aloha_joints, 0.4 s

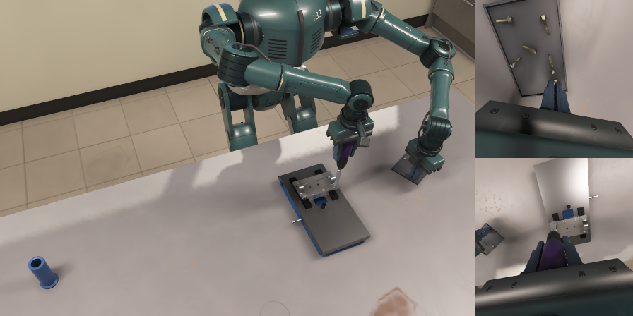R joints 111 11 -111 84 -67 76 -114, 476 -8 206, 1 0 -100, 0 -100 0, 35. L joints 64 47 -79 85 -107 80 132, 499 278 15, 0 -1 -100, 100 7 0, 3. Torso joints 358. Base. Camera 1119 -560 1091, -62 23 -75, 35 94 0
[1.118, 0.827, -1.375, 1.487, -1.863, 1.403, 2.302, 0.02, 1.937, 0.190, -1.942, 1.461, -1.178, 1.330, -1.986, 0.31, 0.358, 0.000, 0.000, 0.000]

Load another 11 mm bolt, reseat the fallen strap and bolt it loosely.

[1.117, 0.827, -1.375, 1.485, -1.863, 1.402, 2.301, 0.00, 1.934, 0.201, -1.947, 1.480, -1.181, 1.326, -1.980, 0.00, 0.358, 0.000, 0.000, 0.000]
